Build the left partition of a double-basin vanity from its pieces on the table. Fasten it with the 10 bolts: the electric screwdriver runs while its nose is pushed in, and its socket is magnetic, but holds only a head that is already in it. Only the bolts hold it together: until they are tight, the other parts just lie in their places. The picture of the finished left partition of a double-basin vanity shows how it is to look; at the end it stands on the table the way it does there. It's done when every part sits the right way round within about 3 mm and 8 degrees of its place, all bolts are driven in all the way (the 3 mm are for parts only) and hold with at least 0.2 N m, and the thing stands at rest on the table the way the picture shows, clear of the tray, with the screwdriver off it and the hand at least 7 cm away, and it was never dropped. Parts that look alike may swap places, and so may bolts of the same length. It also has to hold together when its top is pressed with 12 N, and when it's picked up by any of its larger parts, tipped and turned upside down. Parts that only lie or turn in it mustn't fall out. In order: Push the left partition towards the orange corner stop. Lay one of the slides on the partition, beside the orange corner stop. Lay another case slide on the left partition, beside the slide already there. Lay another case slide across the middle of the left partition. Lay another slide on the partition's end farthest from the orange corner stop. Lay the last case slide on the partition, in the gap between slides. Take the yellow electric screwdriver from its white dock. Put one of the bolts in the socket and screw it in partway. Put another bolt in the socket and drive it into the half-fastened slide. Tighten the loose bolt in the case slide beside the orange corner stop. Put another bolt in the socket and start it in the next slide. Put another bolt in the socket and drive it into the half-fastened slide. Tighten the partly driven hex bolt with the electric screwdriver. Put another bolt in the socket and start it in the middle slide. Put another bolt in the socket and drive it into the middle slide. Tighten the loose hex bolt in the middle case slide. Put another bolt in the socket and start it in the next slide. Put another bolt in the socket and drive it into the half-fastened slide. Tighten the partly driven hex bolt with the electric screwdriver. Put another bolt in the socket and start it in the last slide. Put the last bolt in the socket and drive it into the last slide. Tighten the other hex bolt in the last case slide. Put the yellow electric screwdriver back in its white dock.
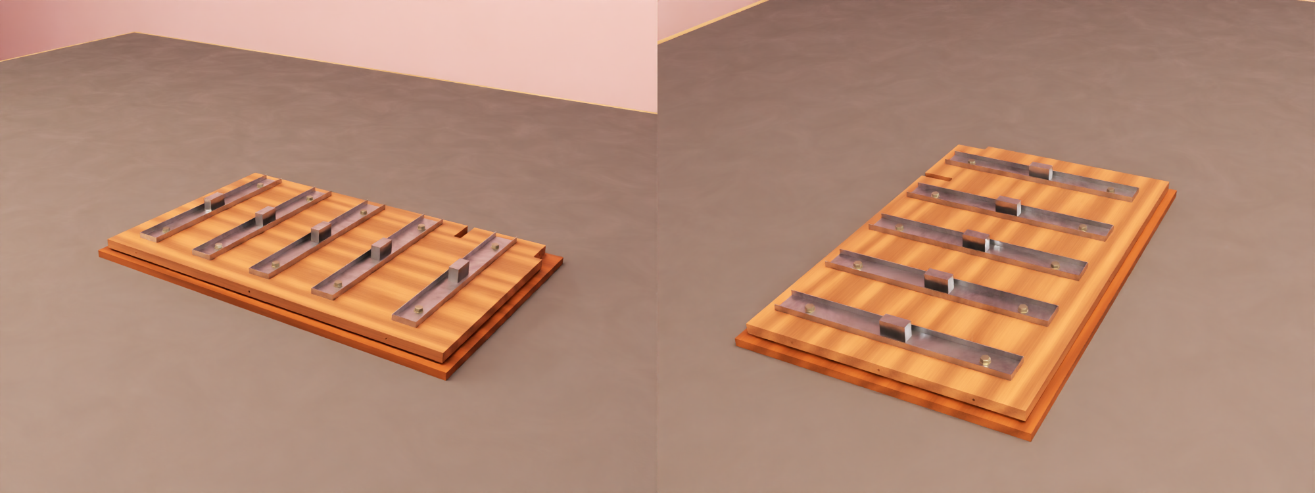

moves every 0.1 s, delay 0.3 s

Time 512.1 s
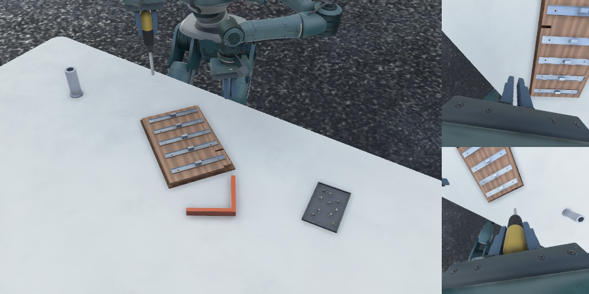C544 R447664548500600501402500481033e387624592 L510705522501600499402500480009e580652547

B507533491
B508535491
B508536491
B508538490
